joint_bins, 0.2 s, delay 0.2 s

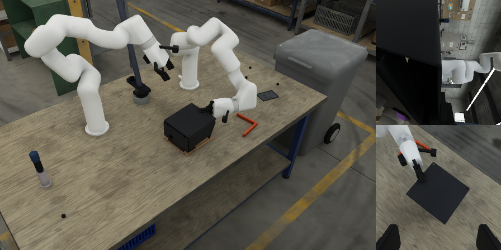R joints 51 -40 -6 137 -8 51 8, 359 -66 388, 41 34 -85, 64 -77 0, 89. L joints 33 45 -38 112 81 120 -67, 438 93 134, -43 -90 -3, 1 -4 100, 1. Camera 1377 -847 1172, -57 50 -65, 66 75 1

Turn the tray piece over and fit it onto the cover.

128 128 128 128 128 128 128 255 128 128 128 128 128 128 129 19
